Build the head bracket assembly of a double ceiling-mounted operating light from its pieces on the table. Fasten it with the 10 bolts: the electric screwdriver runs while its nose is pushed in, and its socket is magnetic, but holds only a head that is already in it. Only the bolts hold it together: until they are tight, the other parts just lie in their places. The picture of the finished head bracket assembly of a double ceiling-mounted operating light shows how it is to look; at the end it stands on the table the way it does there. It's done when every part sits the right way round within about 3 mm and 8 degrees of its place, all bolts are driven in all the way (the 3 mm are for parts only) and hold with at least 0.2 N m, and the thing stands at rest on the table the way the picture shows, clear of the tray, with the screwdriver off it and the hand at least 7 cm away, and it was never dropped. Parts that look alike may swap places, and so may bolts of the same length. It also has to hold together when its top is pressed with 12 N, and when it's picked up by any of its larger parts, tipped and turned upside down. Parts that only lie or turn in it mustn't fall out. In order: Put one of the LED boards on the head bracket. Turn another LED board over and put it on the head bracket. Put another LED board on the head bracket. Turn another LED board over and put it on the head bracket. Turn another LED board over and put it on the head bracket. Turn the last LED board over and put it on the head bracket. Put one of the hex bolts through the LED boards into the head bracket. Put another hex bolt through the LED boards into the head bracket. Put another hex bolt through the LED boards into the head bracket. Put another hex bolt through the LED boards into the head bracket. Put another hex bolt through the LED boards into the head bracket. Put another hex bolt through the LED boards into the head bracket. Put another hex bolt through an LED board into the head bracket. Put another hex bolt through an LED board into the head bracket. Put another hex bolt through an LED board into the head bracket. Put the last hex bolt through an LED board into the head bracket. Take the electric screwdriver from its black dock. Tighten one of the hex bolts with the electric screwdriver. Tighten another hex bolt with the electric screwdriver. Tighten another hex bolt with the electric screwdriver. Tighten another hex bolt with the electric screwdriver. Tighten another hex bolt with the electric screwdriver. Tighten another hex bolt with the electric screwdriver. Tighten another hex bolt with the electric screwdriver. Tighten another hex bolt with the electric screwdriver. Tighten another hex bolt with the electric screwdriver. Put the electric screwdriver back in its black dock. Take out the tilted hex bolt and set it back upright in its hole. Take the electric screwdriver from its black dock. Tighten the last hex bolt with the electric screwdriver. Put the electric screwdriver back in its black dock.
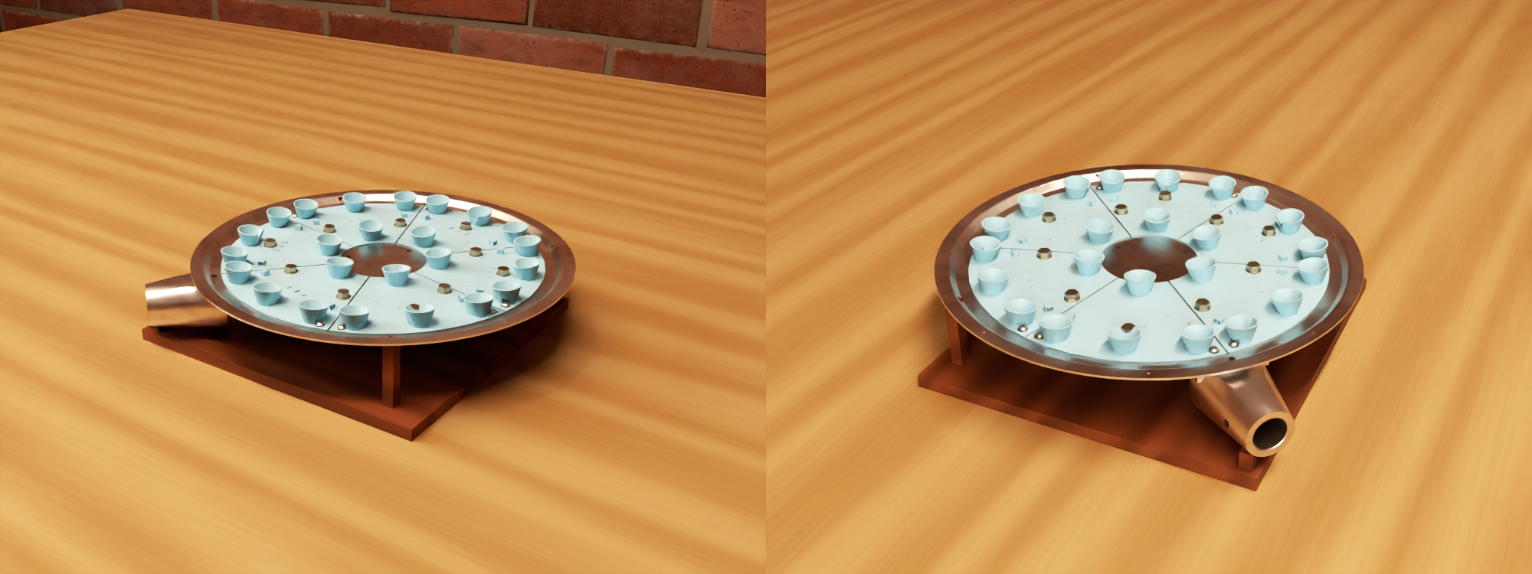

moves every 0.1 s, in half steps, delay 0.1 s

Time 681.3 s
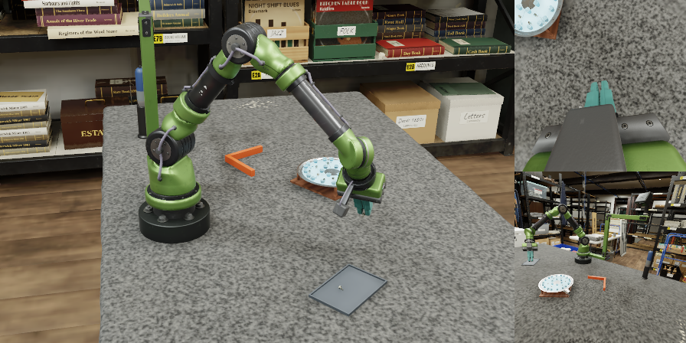C525 R561670568521583551593499462007e493575564

R483496604502466499500
R477498604500466500500
R471498602500466500500
R468496599501466502500
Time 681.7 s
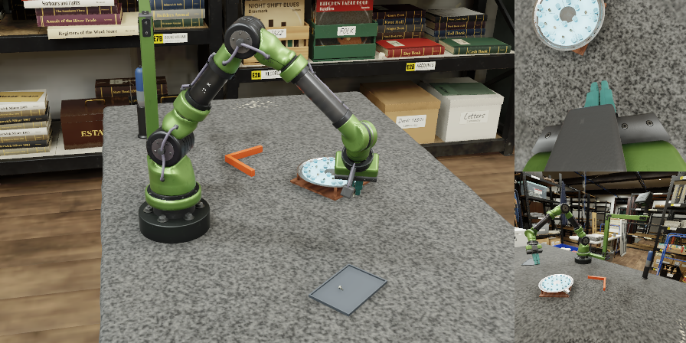C525 R558669590508583555599499487007e493573570

R464496598501466502500
R461498597500464500500
R458498594500464500500
R453498592500464500500
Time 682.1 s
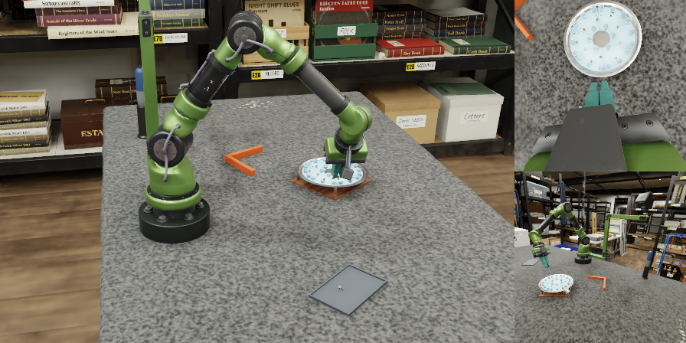C525 R550669612493583555599500514007e494572576

R447500590502466499500
R444500587502466499500
R440500586500464500500
R436502583500464500500
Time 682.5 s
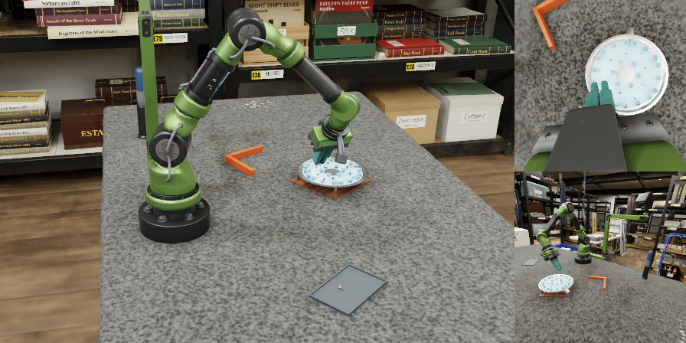C525 R539669632479583552592499539007e494572583

R432502579500464500500
R431500575500462500500
R427500572501462502500e497504540
R423502567501464502500
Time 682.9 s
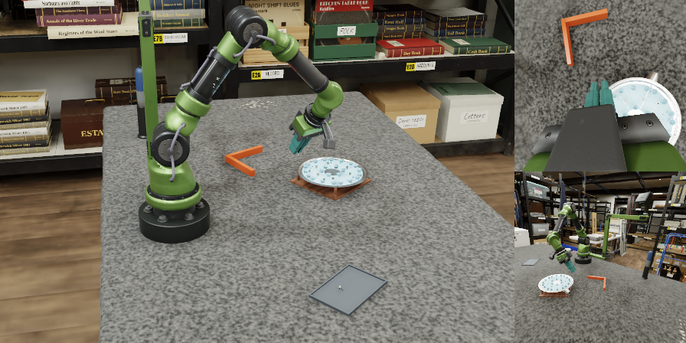C525 R524669649465583543577499563007e494573590

R419504562500464500500
R415506557500462500500
R413510552500462500500
R410512549500462500500
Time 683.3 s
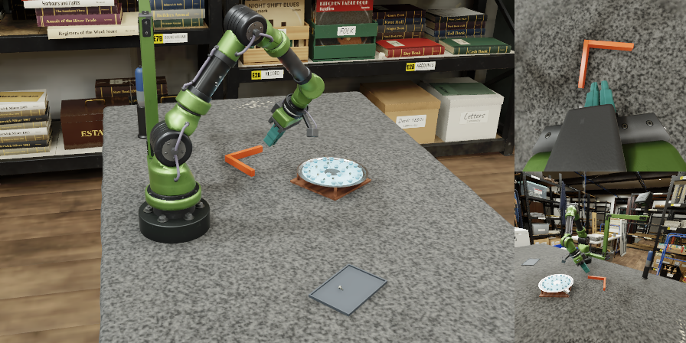C525 R506670663454583532556500583007e493574598

R406514546500462500500
R409518541500462500500
R416528533502464499500
R428538524502468499500
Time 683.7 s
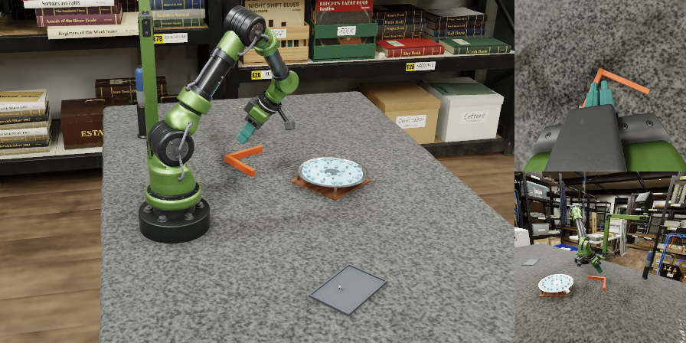C525 R486673673447583517530500595007e493577608

R450540515500480500500
R475536508500490500500
R491522504
R498508501
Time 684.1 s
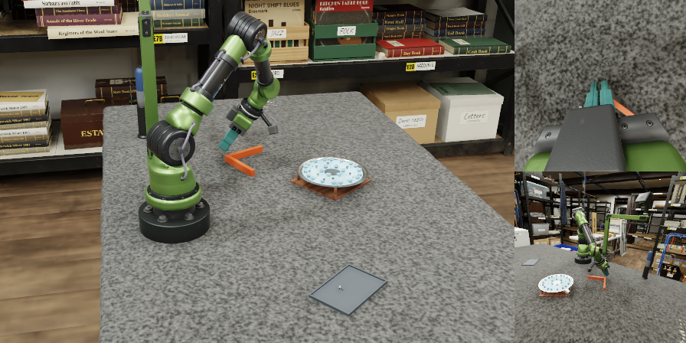C525 R475681677445583508514499599007e494582615

hold
hold
hold
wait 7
R500502500501498502500
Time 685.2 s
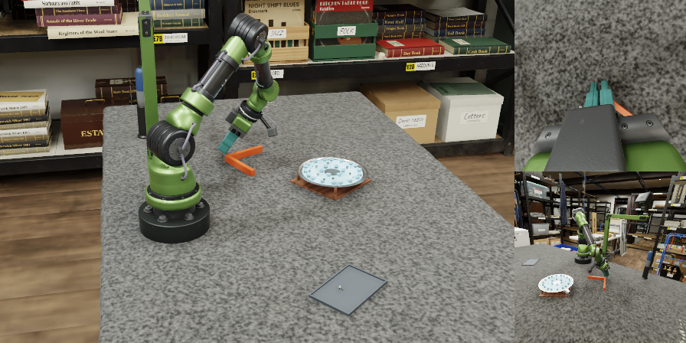C525 R475682677445583508514499599007e494582616

R499506498500490506500
R501508497501484508500
hold
hold
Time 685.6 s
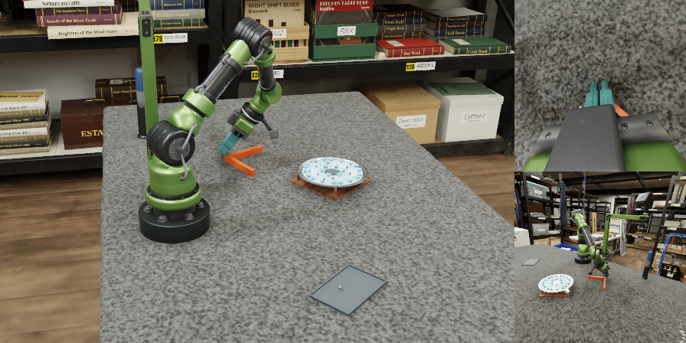C525 R475683676441581504506499600007e497585617

R499500498
hold
R500500500
hold
R500500500500498500514
R500500500500498500503
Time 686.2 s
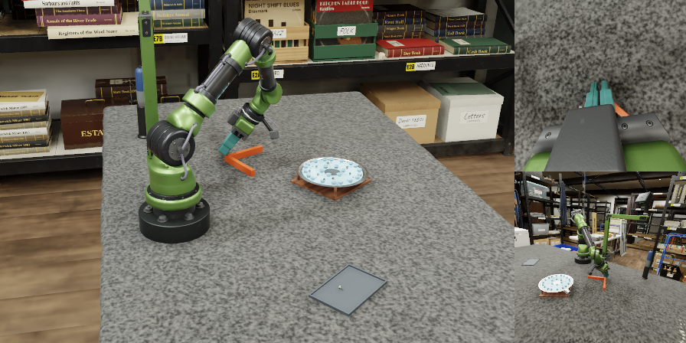C525 R475683676442581504506499600007e497585617

hold
hold
R500500500498502501497
R500500500498502501497
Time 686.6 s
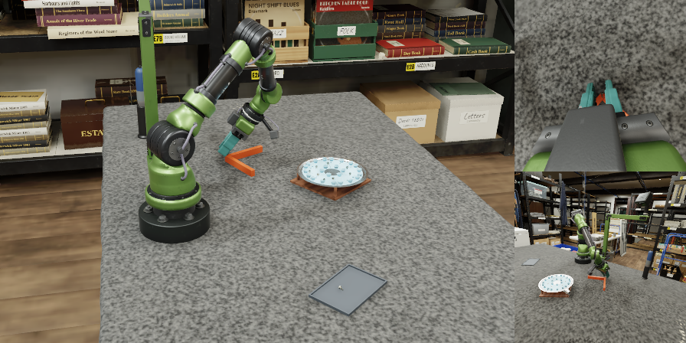C525 R475683676441581504505499600017e497585617

R500500500500500500500
hold
R500500500500500500497
hold
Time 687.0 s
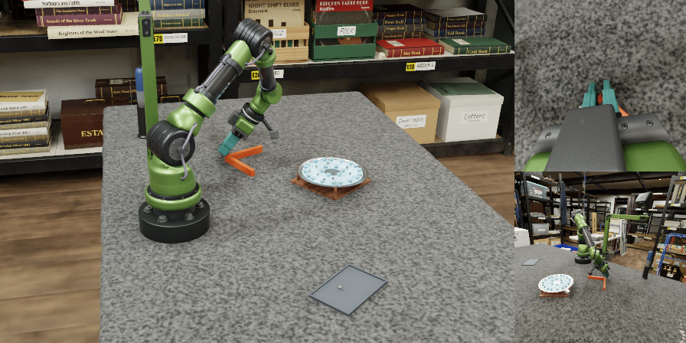C525 R475683676441581504506500600014e497585617

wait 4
R500500500500500500503
hold
hold
hold
R500500500500500500497
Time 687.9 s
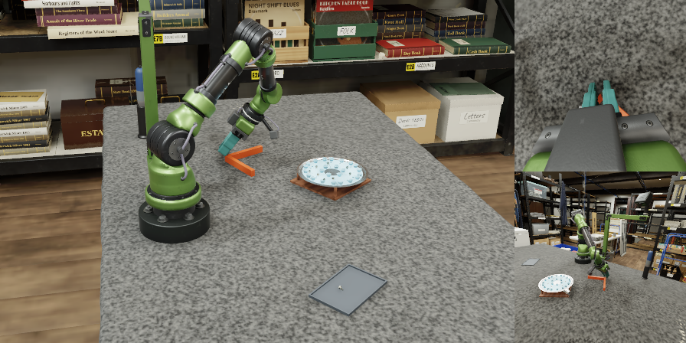C525 R475683676441581504506500600014e497585617

hold
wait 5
R500500500500500500503
hold
hold
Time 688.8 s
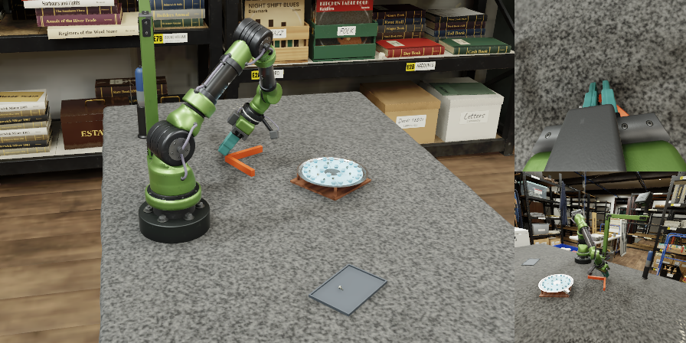C525 R475683676441581504506500600011e497585617

hold
R500500500500500500497
hold
hold
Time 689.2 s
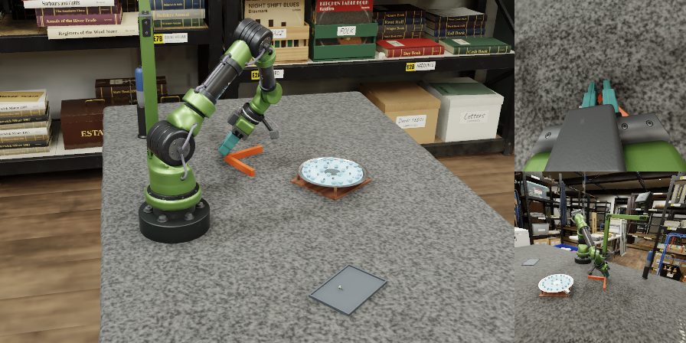C525 R475683676441581504506500600014e497585617

hold
hold
R500494500501500497500
R500488500500500494500
R498490501500500483506
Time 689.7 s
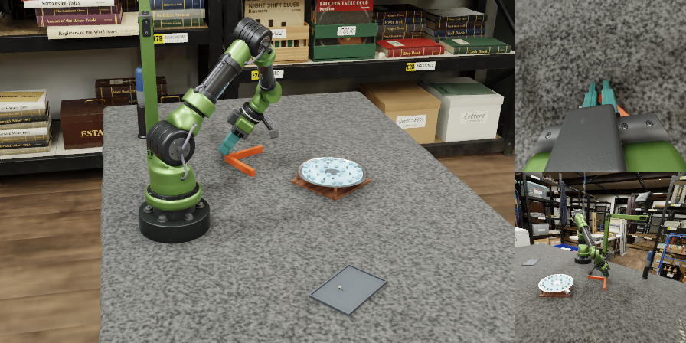C525 R475683676442582504506499600011e497585617

R498496501498500473500
R497500499497500467500
R498502501497502465500
R498502501499502464506
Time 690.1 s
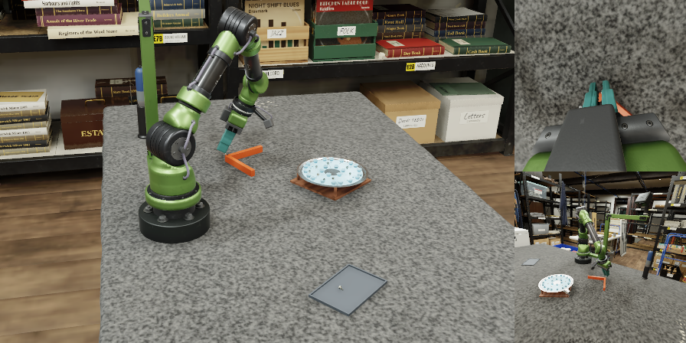C525 R475682676460592503506500600017e488579617

R496502501499502464497
R496504501496500463500
R498504501496500463500
R500504500497502465507
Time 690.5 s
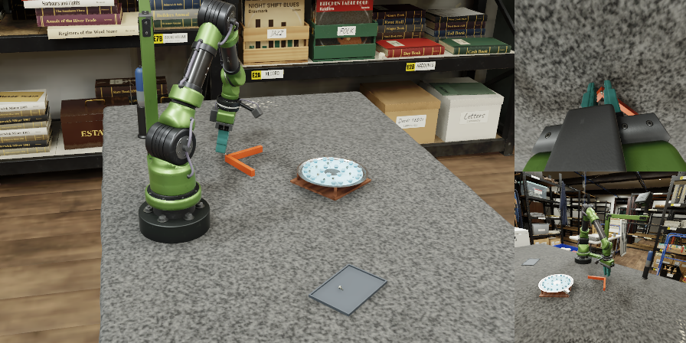C525 R474683677487599501507500600014e476573619

R500502500497502465500
R498502501497502465500
R498504501499500464500
R500504500498500462500
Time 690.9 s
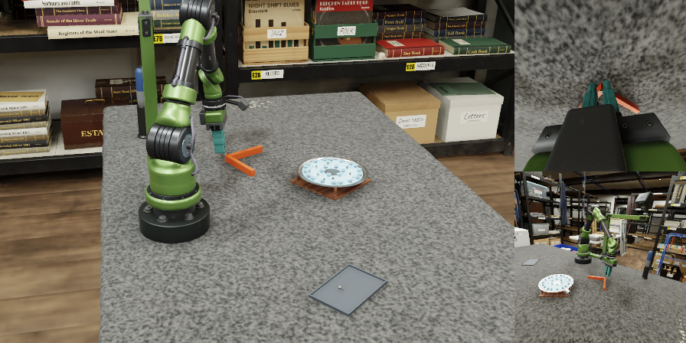C525 R474683677514599499508500600014e465572622

R500504500496502463500
R499506498497502465500
R500504500497502465500
R502504499496502463500
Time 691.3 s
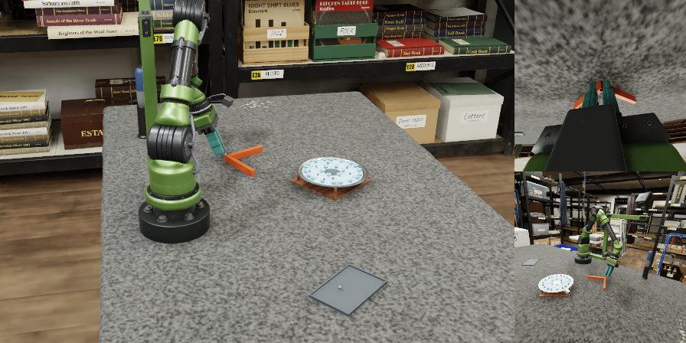C525 R474684676540592497508500600014e459573626

R503504501496502463500
R501504502497500465500
R501504502497500465500
R503504501497500465500
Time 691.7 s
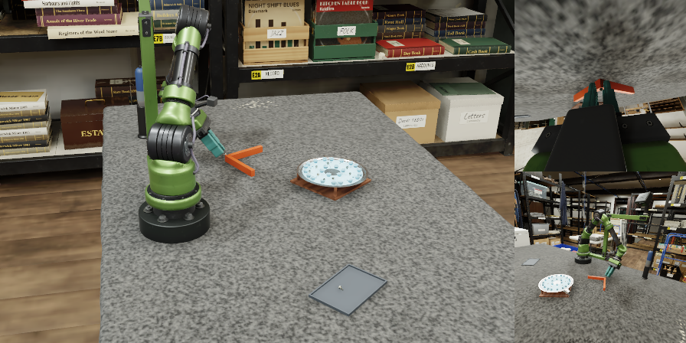C525 R474685677563577494510500600014e460580634

R503506501497500467500
R502508499497500477500
R504508500499502487500
R508508499500500494500
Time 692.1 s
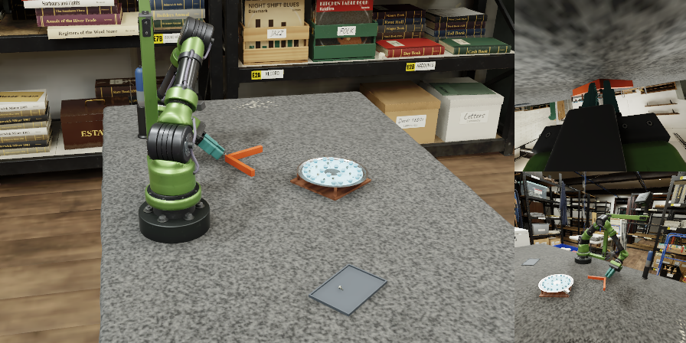C525 R475686677577563492510500599014e462590643

R508508499
R506506498
hold
hold
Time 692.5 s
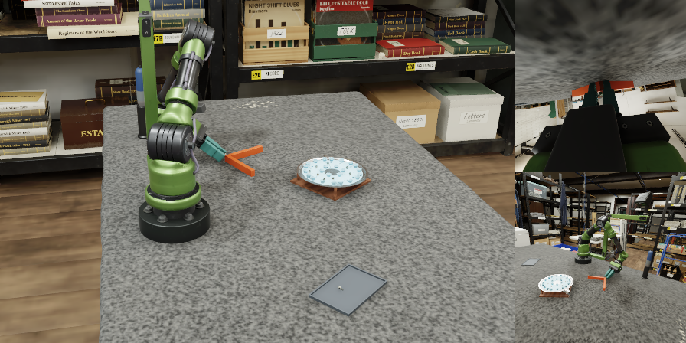C525 R476688676579561492510500599014e462592644

hold
Re507504502
hold
hold
hold
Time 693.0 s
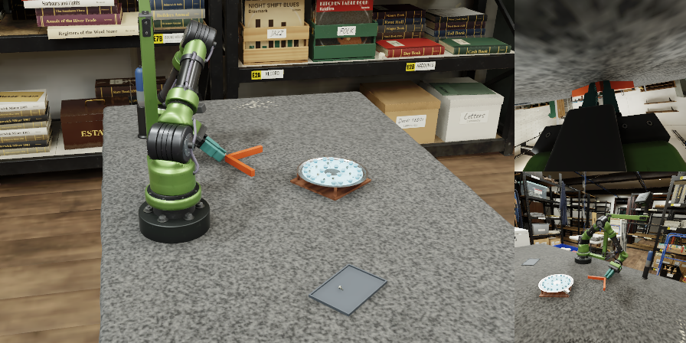C525 R476688676579561492510500599014e463592644

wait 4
R500500500500500500496
hold
R500500500500500500496
R500500500500500500505
hold
hold
R500500500500500500497
hold
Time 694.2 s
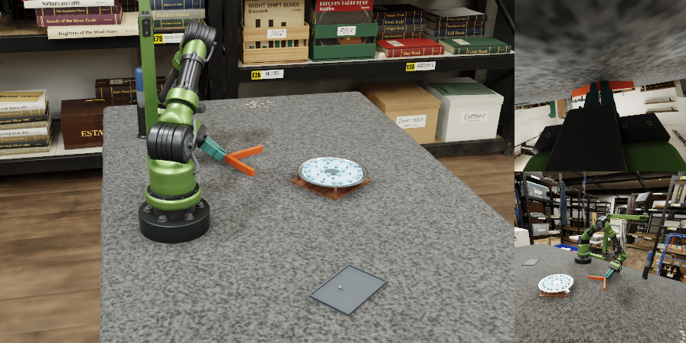C525 R476688676579561492510500599009e463592644

hold
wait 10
R500494500
R500480500e516494492
R510462498500504504500
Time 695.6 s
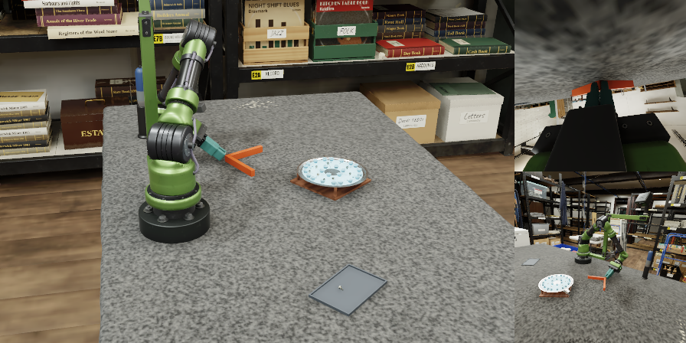C525 R476687676579561492510500599006e463592644

R526448494500508511500
R545442489504514520500
R566448482505520530500
R580458475507524534500
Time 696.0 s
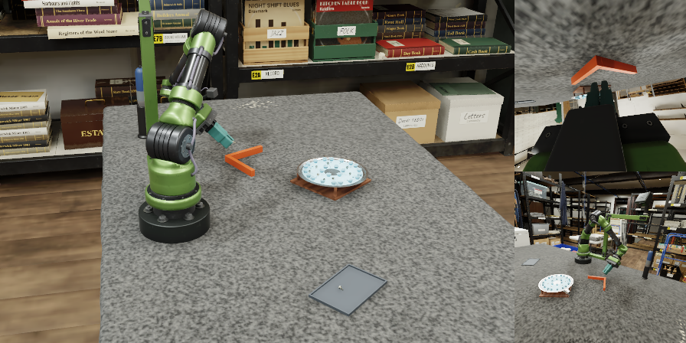C525 R483676675570570487518500598006e470584635

R584466469510526535500
R587474465512526536500
R589482465514526535500
R588486461515526533500
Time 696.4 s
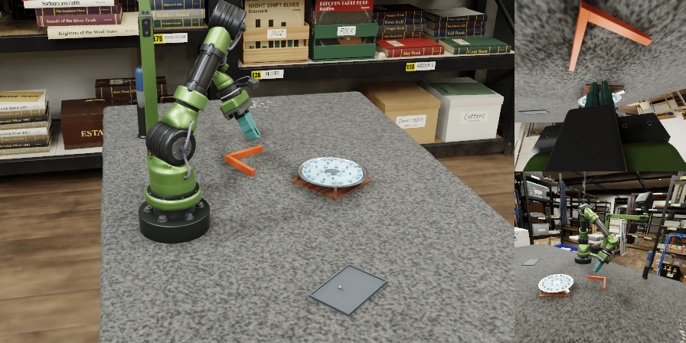C525 R502669668546587482537500593006e482575617

R587488459517526532500
R587490455517524532500
R589492452519524531500
R586494451521526531500
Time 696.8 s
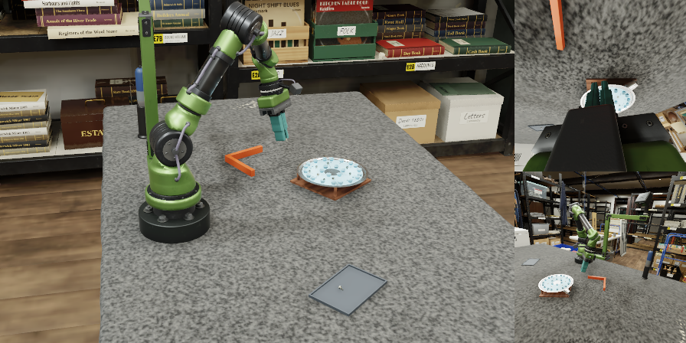C525 R521666658519597488553500585006e491573601

R583496450522526528500
R580498447523524525500e546528432
R579502443523524525500
R577506439525524525500
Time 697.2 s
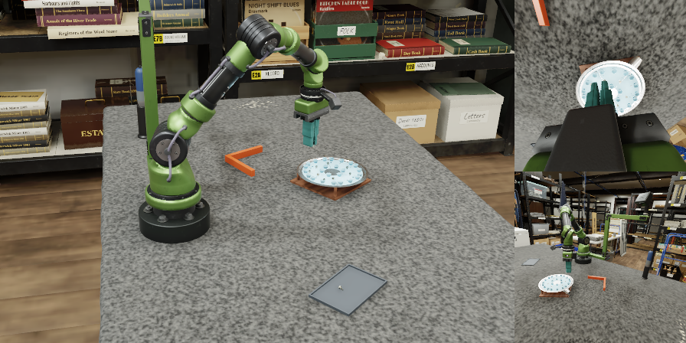C525 R539666647497600503569499573006e500577587

R574512438527524524500
R568522439526522522500
R560536444522520517500
R544544459517514510500
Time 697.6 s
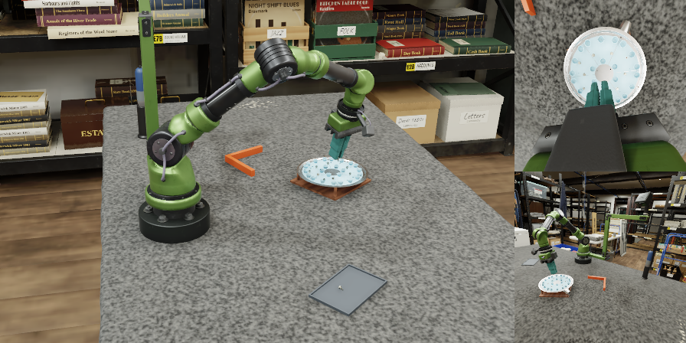C525 R554669634482595524580500560006e509587572

R525542477509508505500
R510530492503504503500
R502514499
hold
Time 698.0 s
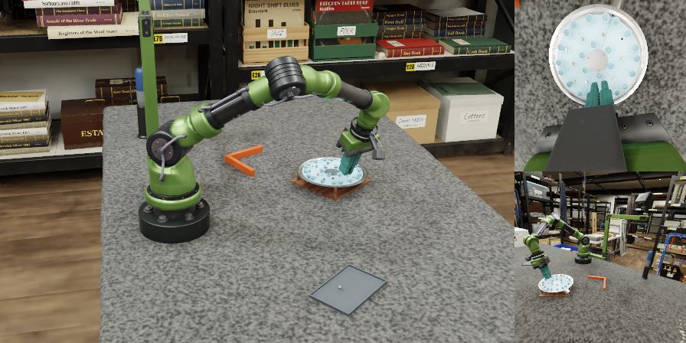C525 R559677630480593531583500555006e514594567

hold
hold
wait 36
R500504500503498501500
R500510500505496502500
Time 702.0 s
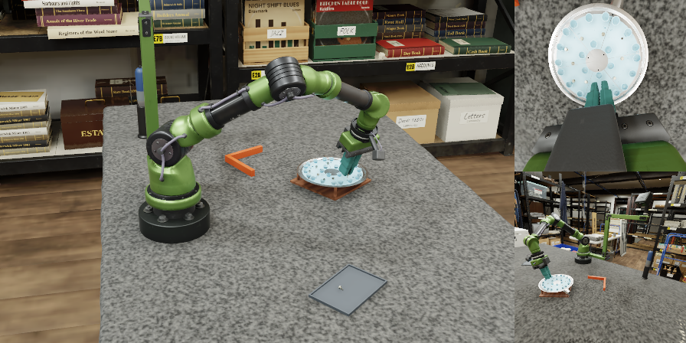C525 R559677630480593531583499555006e514595567

R500510500
R500504500503498501500
hold
hold
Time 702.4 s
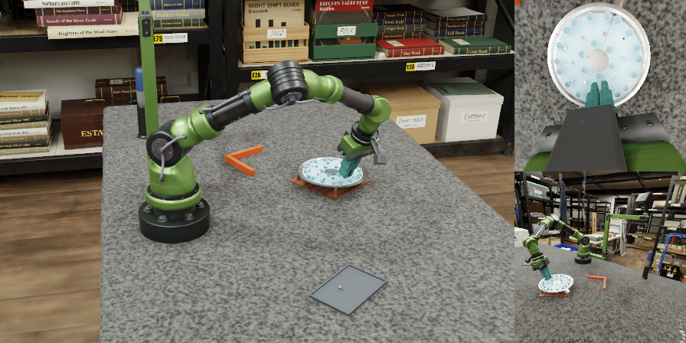C525 R559679630478592533582499557006e515597566

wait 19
R500500500497498499500
R500502500495496498500
R501502502495496498500
hold
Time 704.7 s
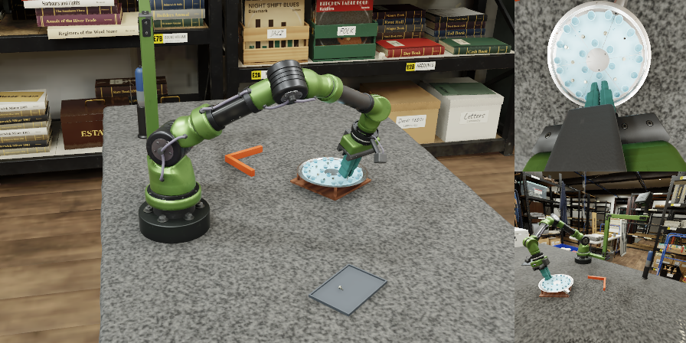C525 R559679630478593531581499559006e515596567

hold
R499500498
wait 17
R500500500502500499500
R500500500503500501500
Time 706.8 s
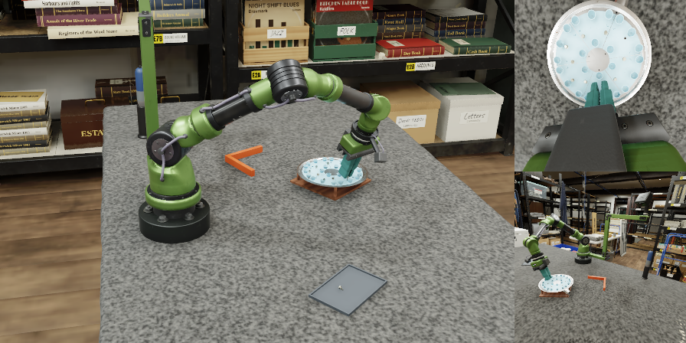C525 R559679630478593530581500559006e515596567

hold
hold
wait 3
Re497492508
hold
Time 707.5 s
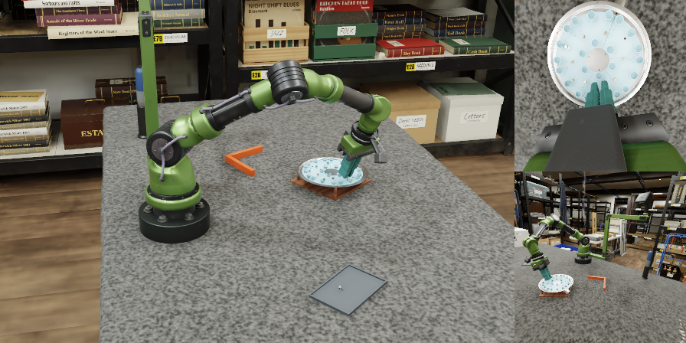C525 R559679630478592531581499559006e515596567

hold
hold
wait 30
R500504500
R500506500
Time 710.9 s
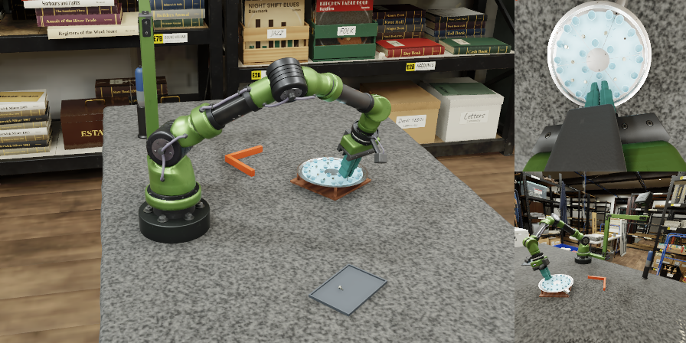C525 R559679630478592531581499559006e515595568

R500506500
R500506500
hold
R500502500
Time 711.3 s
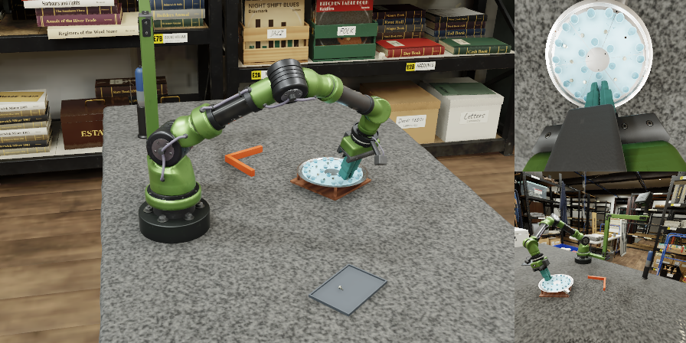C525 R559680630478592531581499559006e515596568

R500502500
hold
R500502500
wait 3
Re497492510
hold
hold
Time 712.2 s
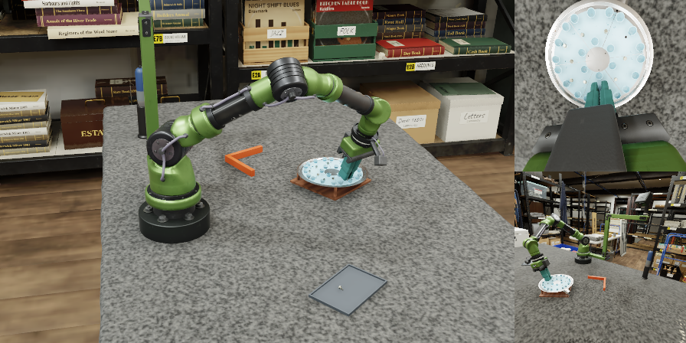C525 R559680629478592531581499559006e515596569

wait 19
R500500500
R500500500502500499506
hold
hold
hold
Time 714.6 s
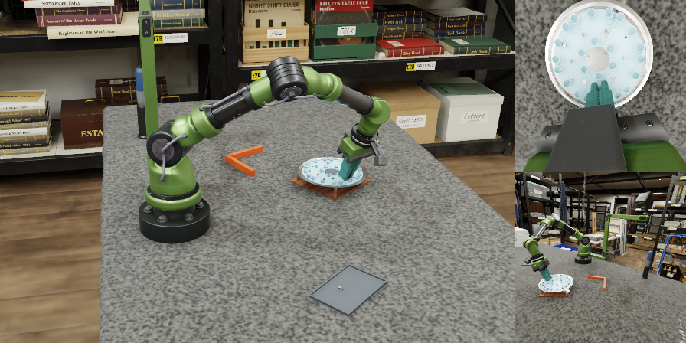C525 R559680630478592532581499559010e515595569

hold
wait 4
Re498492512
hold
hold
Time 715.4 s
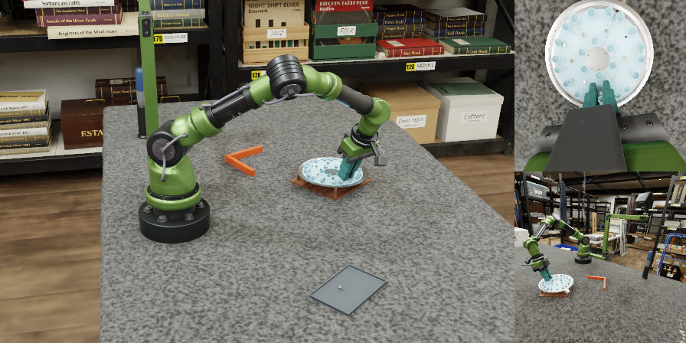C525 R559680629478592532581499559012e515595569

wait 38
R500496500
R500486500
R500474496500502500500
R503460486498510501500
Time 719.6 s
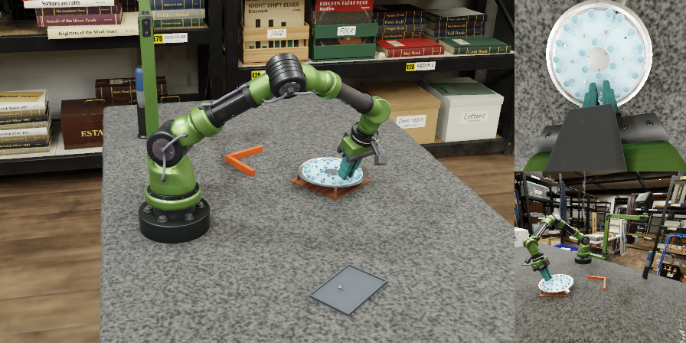C525 R559679630478592532581499559012e514594570

R505450470498522501500
R510452444497542499500
R516462421495558498500
R515476408495566498500
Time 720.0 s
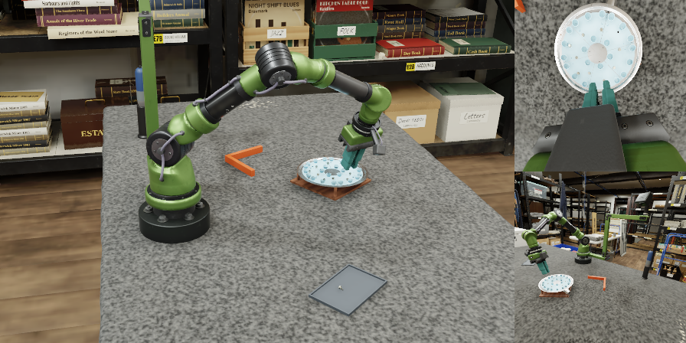C525 R560669623484593534590499544012e507586567

R513484407496568500500
R510490406496566501500
R508496406494566502500
R504500408494566502500
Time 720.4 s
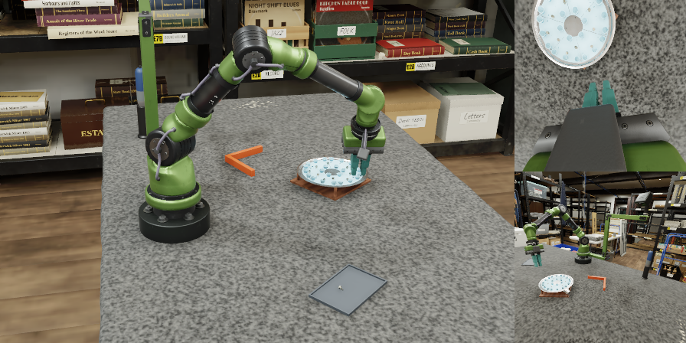C525 R563665602502594534600499495012e495577561

R502502409494566502500
R498504404494566502500
R493504402494566502500
R490506403495566504500
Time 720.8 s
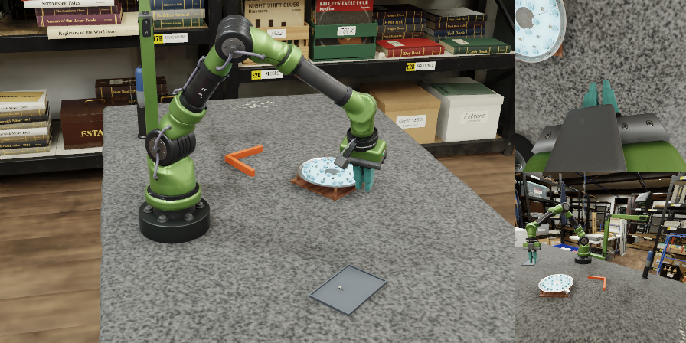C525 R564666582516595525585500447012e487572561

R488506404495568504500
R484508401498568505500
R482508400498566505500
R479510403498566505500
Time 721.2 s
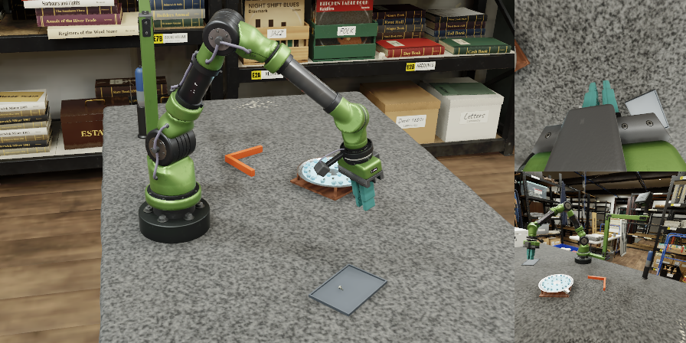C525 R561667560523596512548500412012e483569562

R476512406498566505500
R469514407498566507500
R466518408500566506500
R465526411500568504500
